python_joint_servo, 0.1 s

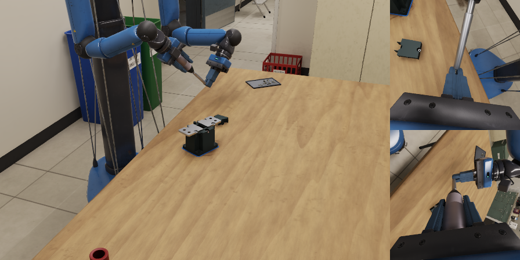R joints -21 -4 118 38 -87 32, 404 59 214, 10 70 -70, 1 71 71, 35. L joints 18 -3 100 40 -107 81, 400 178 105, 1 -64 -77, -100 -1 -1, 3. Torso joints 736. Base. Camera 1642 -910 737, -69 56 -46, 64 77 -2
right.servo_j([-0.371, -0.062, 2.052, 0.669, -1.522, 0.555])
right.gripper.move(0.035)
left.servo_j([0.316, -0.059, 1.748, 0.694, -1.860, 1.406])
left.gripper.move(0.003)
torso.move(0.736)
base.move(0.000, 0.000, 0.000)

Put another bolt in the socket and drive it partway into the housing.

right.servo_j([-0.374, -0.065, 2.056, 0.664, -1.513, 0.557])
right.gripper.move(0.026)
left.servo_j([0.316, -0.059, 1.749, 0.697, -1.862, 1.406])
left.gripper.move(0.022)
